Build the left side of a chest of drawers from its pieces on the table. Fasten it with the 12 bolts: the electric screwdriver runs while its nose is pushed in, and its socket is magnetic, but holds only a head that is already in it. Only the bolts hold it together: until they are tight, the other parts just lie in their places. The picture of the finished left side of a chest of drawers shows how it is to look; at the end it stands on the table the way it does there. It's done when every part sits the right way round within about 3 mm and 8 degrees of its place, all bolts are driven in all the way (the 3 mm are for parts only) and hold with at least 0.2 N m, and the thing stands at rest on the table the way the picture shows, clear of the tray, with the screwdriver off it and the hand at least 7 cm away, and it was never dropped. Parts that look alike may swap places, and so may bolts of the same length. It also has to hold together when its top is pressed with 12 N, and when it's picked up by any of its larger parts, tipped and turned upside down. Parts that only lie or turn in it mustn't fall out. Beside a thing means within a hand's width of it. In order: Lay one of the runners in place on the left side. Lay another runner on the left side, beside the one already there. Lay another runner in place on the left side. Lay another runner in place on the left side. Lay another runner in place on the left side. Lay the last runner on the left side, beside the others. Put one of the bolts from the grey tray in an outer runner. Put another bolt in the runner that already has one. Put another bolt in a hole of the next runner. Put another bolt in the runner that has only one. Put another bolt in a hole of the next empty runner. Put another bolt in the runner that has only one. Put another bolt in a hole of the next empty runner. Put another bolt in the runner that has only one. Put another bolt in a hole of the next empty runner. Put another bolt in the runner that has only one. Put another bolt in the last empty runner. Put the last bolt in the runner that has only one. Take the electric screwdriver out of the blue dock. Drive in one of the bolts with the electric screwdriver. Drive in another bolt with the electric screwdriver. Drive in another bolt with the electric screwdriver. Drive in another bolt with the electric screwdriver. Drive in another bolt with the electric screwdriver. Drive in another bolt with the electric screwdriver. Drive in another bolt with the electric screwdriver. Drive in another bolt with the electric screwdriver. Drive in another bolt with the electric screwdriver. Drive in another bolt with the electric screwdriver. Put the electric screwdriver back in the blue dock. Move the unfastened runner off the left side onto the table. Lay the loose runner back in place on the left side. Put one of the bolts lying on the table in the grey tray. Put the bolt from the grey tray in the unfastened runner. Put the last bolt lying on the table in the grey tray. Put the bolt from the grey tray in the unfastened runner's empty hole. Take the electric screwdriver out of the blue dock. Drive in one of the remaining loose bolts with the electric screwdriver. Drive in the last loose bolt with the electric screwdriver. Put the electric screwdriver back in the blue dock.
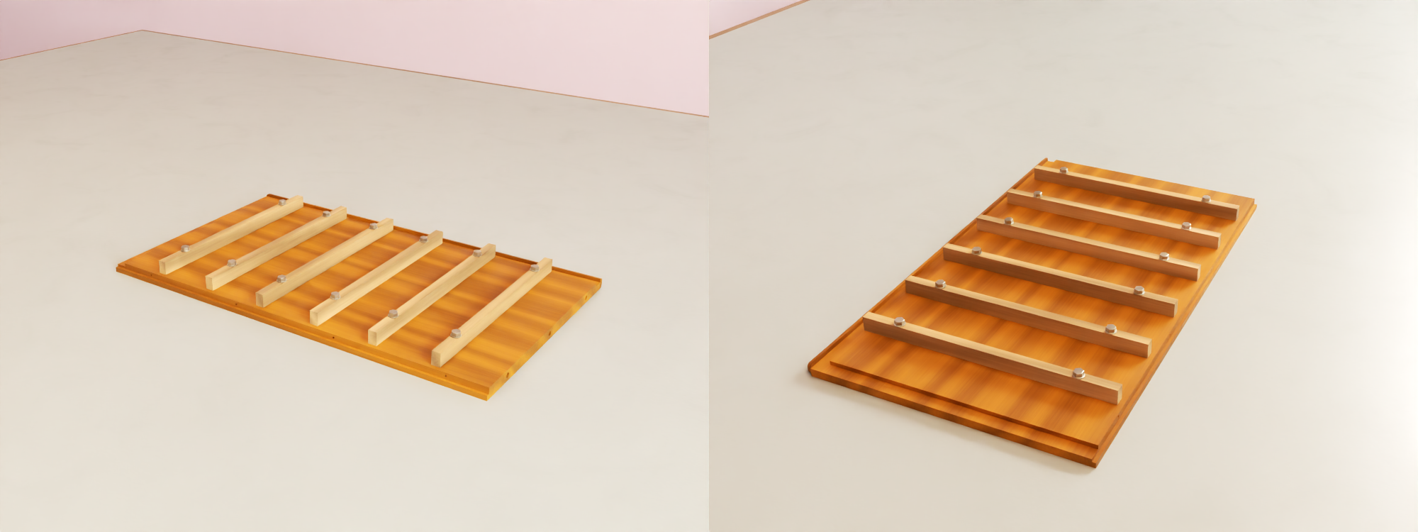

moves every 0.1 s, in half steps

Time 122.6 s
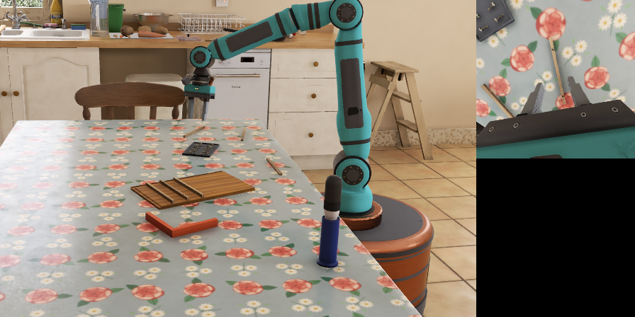C517 R466646836494599484408501540047

R504498500500502500497
R503498499
hold
hold
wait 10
